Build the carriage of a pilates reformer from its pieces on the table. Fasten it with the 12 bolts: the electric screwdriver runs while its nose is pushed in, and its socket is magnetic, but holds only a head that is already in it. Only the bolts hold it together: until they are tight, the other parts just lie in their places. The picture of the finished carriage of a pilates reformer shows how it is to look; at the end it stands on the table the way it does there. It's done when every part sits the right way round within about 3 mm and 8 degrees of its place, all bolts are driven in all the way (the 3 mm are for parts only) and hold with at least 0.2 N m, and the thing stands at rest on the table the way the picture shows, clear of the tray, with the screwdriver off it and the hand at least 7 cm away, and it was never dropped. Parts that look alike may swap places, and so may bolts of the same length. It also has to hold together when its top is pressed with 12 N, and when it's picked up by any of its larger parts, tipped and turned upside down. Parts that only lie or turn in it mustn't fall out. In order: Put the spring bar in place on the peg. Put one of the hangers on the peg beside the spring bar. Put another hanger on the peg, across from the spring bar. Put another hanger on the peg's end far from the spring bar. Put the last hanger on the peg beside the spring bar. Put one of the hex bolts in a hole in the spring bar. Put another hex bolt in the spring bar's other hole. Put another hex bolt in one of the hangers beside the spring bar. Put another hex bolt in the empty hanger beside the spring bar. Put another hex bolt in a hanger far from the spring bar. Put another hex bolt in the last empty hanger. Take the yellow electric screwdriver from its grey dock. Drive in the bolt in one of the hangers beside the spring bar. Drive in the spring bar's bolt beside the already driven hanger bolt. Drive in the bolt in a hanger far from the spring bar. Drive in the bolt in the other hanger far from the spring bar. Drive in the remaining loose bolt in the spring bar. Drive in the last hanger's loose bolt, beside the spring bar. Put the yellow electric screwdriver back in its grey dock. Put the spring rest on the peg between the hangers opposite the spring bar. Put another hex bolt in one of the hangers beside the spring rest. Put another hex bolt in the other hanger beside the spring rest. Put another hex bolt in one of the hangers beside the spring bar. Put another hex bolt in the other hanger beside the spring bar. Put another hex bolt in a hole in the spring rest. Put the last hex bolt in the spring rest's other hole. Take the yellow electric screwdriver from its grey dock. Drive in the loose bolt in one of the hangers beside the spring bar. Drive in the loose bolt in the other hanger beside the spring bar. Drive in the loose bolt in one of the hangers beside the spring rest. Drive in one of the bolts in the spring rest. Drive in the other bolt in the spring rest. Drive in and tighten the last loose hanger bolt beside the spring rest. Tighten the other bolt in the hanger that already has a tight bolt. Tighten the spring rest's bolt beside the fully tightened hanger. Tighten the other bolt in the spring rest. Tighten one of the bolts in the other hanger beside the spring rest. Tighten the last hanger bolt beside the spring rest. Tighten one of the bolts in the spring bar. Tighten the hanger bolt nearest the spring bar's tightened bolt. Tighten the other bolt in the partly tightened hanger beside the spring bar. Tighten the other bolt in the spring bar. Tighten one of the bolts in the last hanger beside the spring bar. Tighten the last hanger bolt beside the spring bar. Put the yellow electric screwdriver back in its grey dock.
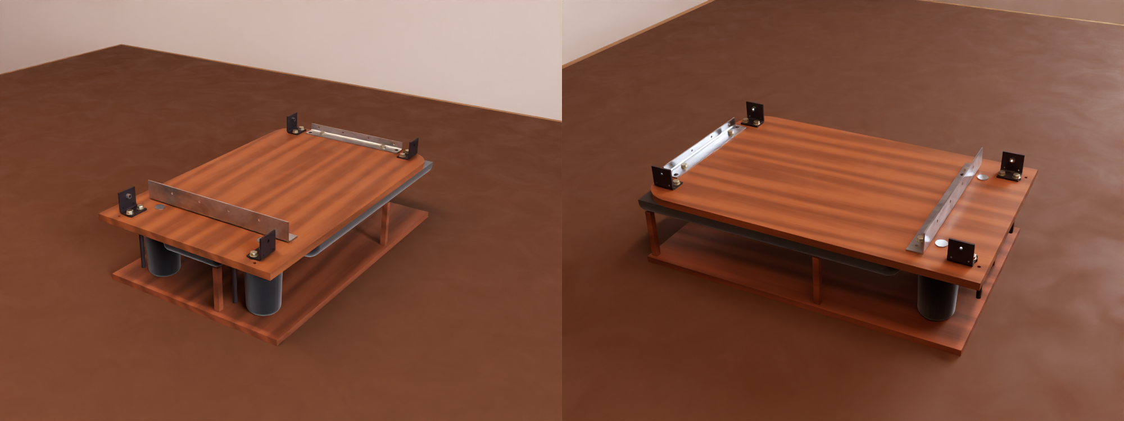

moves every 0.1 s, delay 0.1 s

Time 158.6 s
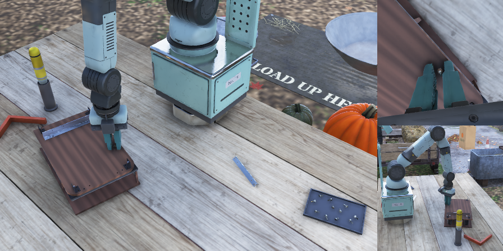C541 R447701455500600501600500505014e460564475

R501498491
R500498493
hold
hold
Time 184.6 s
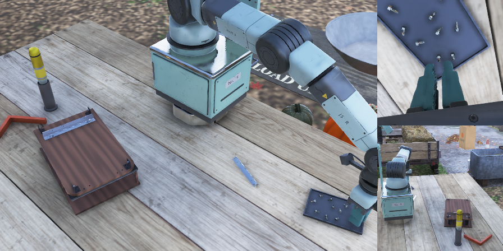C541 R606714399499600501579500561012e556619452

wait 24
R500501501
R498504503500504500500
R495507506500508500500
R494509507500510500500
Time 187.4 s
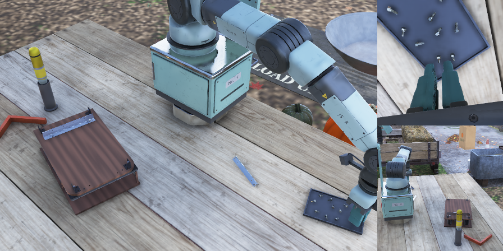C541 R606714400499600501580500559012e556618452

R494510506500509500500
R497509503500506500500
R499507502500502500488
hold
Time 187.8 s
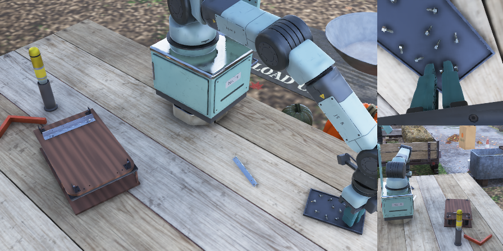C541 R604718402499600501587500549012e555617452

R500501500
hold
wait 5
Re503499502
hold
